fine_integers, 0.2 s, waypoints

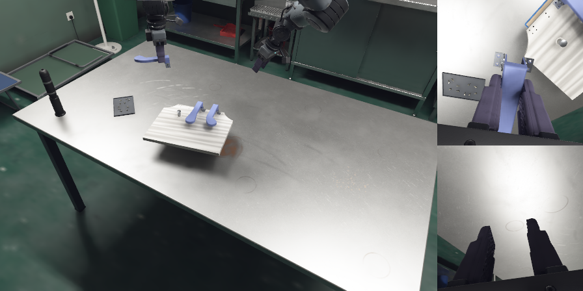R 425 -373 220, 27 32 -91, -77 64 0, 40. L 343 32 296, 0 0 -100, -96 -29 0, 23. Base. Camera -821 -222 900, 74 1 -68, 2 -100 1
42517,-37269,22018,-11562,24777,2574,3965,34296,3176,29632,25166,-18772,-29,2284,0,0,0

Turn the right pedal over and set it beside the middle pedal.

42488,-37280,22013,-11563,24777,2575,3965,32551,837,26732,27727,-14724,-24,0,8,15,2
